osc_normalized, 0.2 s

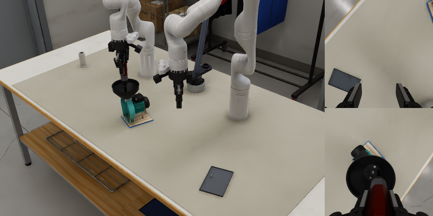R 472 -22 306, 1 1 -100, 87 50 1, 30. L 472 322 280, 0 0 -100, -70 -72 0, 54. Camera 1416 1238 1095, -57 -61 -54, -71 70 -4

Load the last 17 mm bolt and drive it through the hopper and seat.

[0.000, 0.006, 0.038, 0.000, 0.000, 0.000, 0.55, 0.005, 0.075, -0.089, 0.000, -0.002, 0.155, -0.04]
